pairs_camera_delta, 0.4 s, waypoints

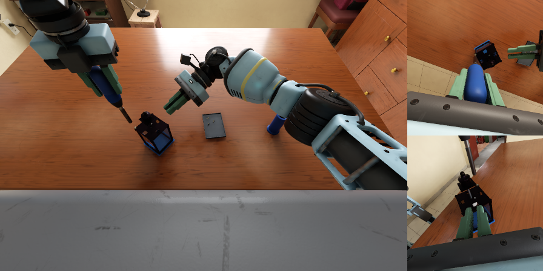R -109 -85 515, -75 66 10, -56 -71 43, 9. L -216 -106 365, 0 50 86, 99 -15 9, 31. Base. Head 0 60. Camera 1297, 0 -50 -87

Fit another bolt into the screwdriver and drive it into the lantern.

R: position x=+35 y=-12 z=+20 rotation rx=-17.3 ry=+25.4 rz=+1.6 grip=+1 | L: position x=-1 y=+0 z=+0 rotation rx=-0.2 ry=+0.3 rz=-0.3 grip=-31 | base forward=+0 left=+0 turn_left=+0.0 | head pan=-0.2 tilt=-0.2
